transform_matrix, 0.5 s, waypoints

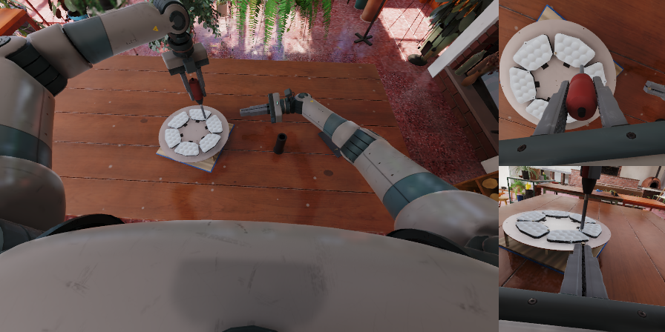R 672 57 96, -9 98 -16, 100 9 0, 2. L 655 228 207, 0 0 -100, 49 -87 0, 36. Base. Camera 118 4 708, 43 2 -90, 5 -100 0
right matrix: -0.012 0.996 -0.093 0.672 0.156 0.094 0.983 0.057 0.988 -0.002 -0.157 0.096; gripper: 0.002
left matrix: 0.871 0.491 0.001 0.655 0.491 -0.871 0.005 0.228 0.003 -0.004 -1.000 0.207; gripper: 0.036
base: 0.000 0.000 0.000

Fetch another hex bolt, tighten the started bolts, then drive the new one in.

right matrix: -0.012 0.996 -0.093 0.673 0.157 0.094 0.983 0.057 0.988 -0.003 -0.158 0.096; gripper: 0.000
left matrix: 0.871 0.491 -0.001 0.654 0.491 -0.871 0.004 0.227 0.001 -0.004 -1.000 0.201; gripper: 0.000
